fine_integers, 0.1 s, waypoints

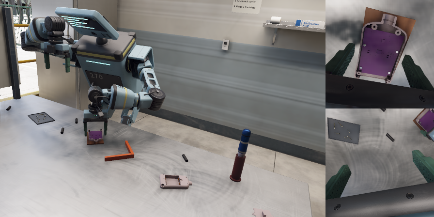R 498 -22 327, 0 0 -100, 0 100 0, 110. L 516 209 30, 0 0 -100, 58 -81 0, 85. Base. Camera 1460 835 603, -90 -27 -35, -32 94 10
49773,-2243,32710,-27,31408,16,11000,51615,20881,3037,29906,9602,-65,8456,0,0,0

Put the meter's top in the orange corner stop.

49771,-2244,32711,-27,31408,16,11000,51614,20882,2337,29898,9598,-48,8456,0,-1,0
